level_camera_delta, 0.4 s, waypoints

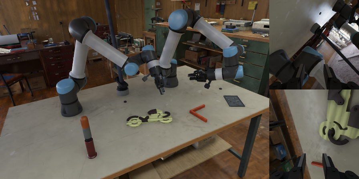R 134 506 1011, 24 79 -57, -11 60 79, 32. L 359 492 1159, -86 24 46, -45 -77 -45, 37. Camera 1445, -3 44 90, 100 7 0

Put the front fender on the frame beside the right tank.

R517529501534566489499 L573517546474509462500
